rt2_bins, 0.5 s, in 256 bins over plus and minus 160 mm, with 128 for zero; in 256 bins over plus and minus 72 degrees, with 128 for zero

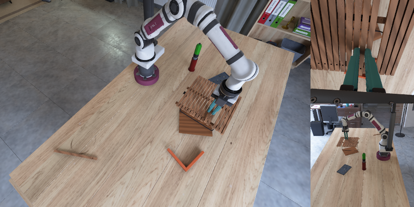R 462 -118 183, 0 -6 -100, 100 -2 0, 10. Camera 410 -489 725, -28 41 -87, 82 57 0

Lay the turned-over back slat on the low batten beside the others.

0 128 128 128 128 128 128 175
